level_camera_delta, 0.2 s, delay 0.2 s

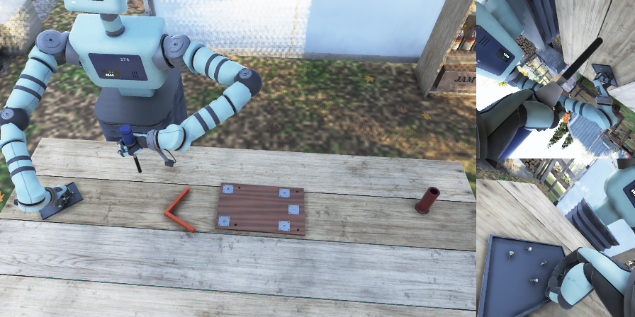R -631 1144 734, 2 100 -1, 25 0 97, 0, tips 15 33 91, 16 43 92, 6 37 58. L -383 876 745, -82 10 -57, 55 -14 -82, 0, tips 31 -55 86, 16 -29 60, 4 -28 60. Base. Camera 1905, 0 77 64, 100 0 0

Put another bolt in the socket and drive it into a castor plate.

R500488499496500482500t500503499i501497498m500500499 L500499500500500500500t498493496i502493482m500491487
